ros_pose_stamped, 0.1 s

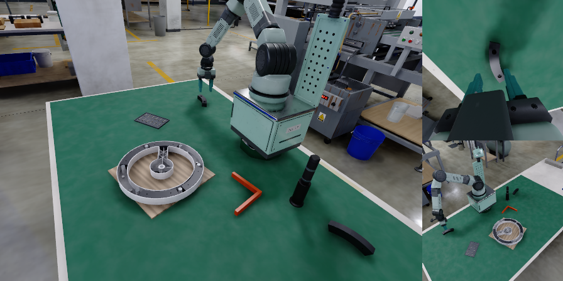R 8 -499 82, 0 0 -100, 96 -30 0, 50. Camera 659 572 616, -45 -68 -58, -85 52 6
pose: {position: {x: 0.0076, y: -0.4990, z: 0.0816}, orientation: {x: 0.805, y: 0.593, z: 0.001, w: 0.001}}
gripper: {position: 0.0500}

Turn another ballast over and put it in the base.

pose: {position: {x: 0.0081, y: -0.4991, z: 0.0796}, orientation: {x: 0.804, y: 0.595, z: 0.001, w: 0.001}}
gripper: {position: 0.0530}
